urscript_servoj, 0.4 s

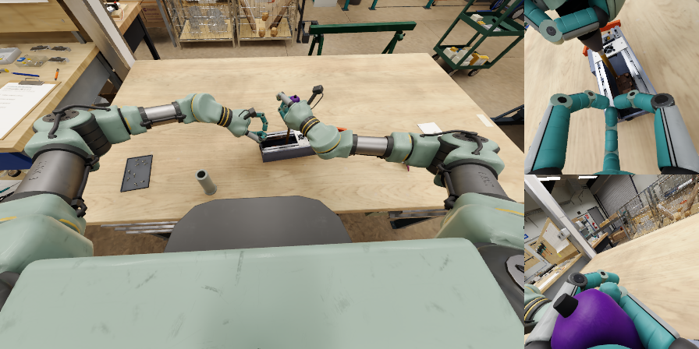R joints 63 45 -92 115 -23 -51 -89, 606 -83 194, 87 50 -1, 22 -39 -89, 12, tips 0 3 136, -13 -8 57, 20 -13 86. L joints 75 31 -95 90 -77 36 -139, 541 -37 93, 10 -80 -59, -98 -18 7, 8, tips 0 12 133, 10 -6 132, -10 -6 132. Torso joints 324. Base. Camera 92 -4 581, 49 -2 -87, -5 -100 0
servoj([1.1053, 0.7770, -1.6030, 2.0006, -0.4059, -0.8944, -1.5450]) # right
rq_move(233) # right
set_thumb([0.000, 0.003, 0.136]) # right
set_index([-0.013, -0.008, 0.057]) # right
set_middle([0.020, -0.013, 0.086]) # right
servoj([1.3060, 0.5327, -1.6513, 1.5687, -1.3415, 0.6205, -2.4203]) # left
rq_move(241) # left
set_thumb([0.000, 0.012, 0.133]) # left
set_index([0.010, -0.006, 0.132]) # left
set_middle([-0.010, -0.006, 0.132]) # left
set_torso([0.324])
set_base([0.000, 0.000, 0.0000])

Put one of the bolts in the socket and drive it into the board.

servoj([1.1034, 0.7799, -1.6000, 1.9979, -0.4128, -0.8892, -1.5404]) # right
rq_move(255) # right
set_thumb([0.000, 0.006, 0.134]) # right
set_index([0.015, 0.012, 0.020]) # right
set_middle([-0.021, 0.000, 0.022]) # right
servoj([1.3063, 0.5330, -1.6517, 1.5698, -1.3420, 0.6198, -2.4192]) # left
set_thumb([0.000, 0.011, 0.132]) # left
set_base([0.000, 0.000, -0.0004])
